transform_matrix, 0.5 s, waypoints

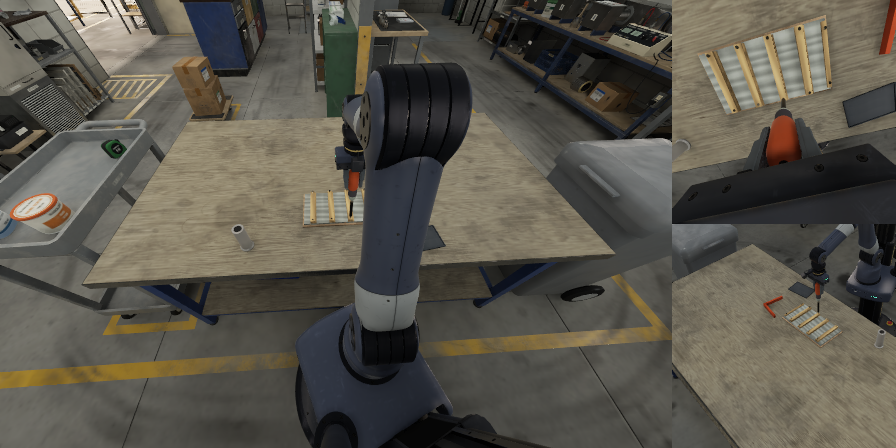R 468 -151 201, -4 1 -100, -31 -95 0, 34. Base. Camera 8 122 688, 55 -25 -80, -42 -91 0
matrix: 0.949 -0.313 -0.037 0.468 -0.313 -0.950 0.012 -0.151 -0.039 0.000 -0.999 0.201; gripper: 0.034
base: 0.000 0.000 0.000

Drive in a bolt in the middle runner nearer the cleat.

matrix: 0.949 -0.313 -0.038 0.468 -0.313 -0.950 0.012 -0.150 -0.040 0.000 -0.999 0.191; gripper: 0.024
